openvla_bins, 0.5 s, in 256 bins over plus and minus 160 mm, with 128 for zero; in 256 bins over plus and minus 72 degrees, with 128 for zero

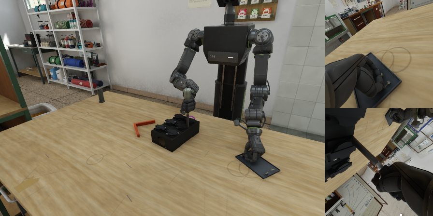R 83 12 902, -76 40 -51, 65 45 -62, 0, tips 30 53 86, 17 30 59, 5 27 63, -7 23 59, -18 23 58. L 370 230 838, -29 89 35, -19 -41 89, 0, tips 15 -33 89, 16 -46 90, 6 -38 53, -8 -36 47, -18 -35 43. Base. Camera 577, -5 -91 -42

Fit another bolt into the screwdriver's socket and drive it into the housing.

128 128 128 128 128 128 0 128 128 128 128 128 128 128 128 127 128 128 128 127 127 128 128 123 126 128 128 128 0 128 128 128 128 128 128 128 128 129 128 128 129 128 129 129 128 128 128
